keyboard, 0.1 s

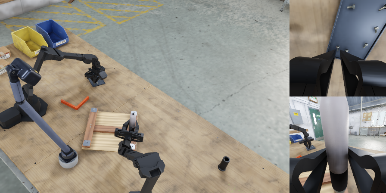R 51 1128 982, 18 2 98, 98 -1 -18, 32. L -220 1312 1492, 0 100 0, 71 0 70, 9. Camera 1339, 7 69 72, 99 -10 0

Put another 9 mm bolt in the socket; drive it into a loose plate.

R> x10 L> f4
